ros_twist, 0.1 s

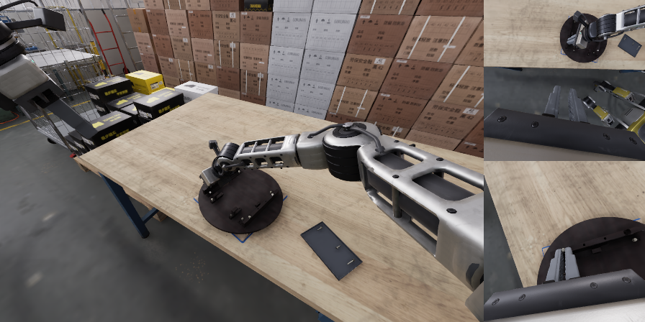R 611 -18 66, 43 29 -85, 50 -87 -5, 6. L 475 186 395, 19 -27 -94, -83 -56 0, 17. Base. Head -13 40. Camera 123 -19 566, 75 -17 -64, -22 -97 0

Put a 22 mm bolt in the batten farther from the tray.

right_twist: {linear: {x: -0.001, y: 0.000, z: -0.003}, angular: {x: 0.00, y: 0.00, z: 0.00}}
right_gripper: {position: 0.000}
left_twist: {linear: {x: 0.000, y: 0.000, z: 0.000}, angular: {x: 0.00, y: 0.00, z: 0.00}}
left_gripper: {position: 0.017}
cmd_vel: {linear: {x: 0.000, y: 0.000}, angular: {z: 0.00}}
head: {pan: 0.00, tilt: 0.00}
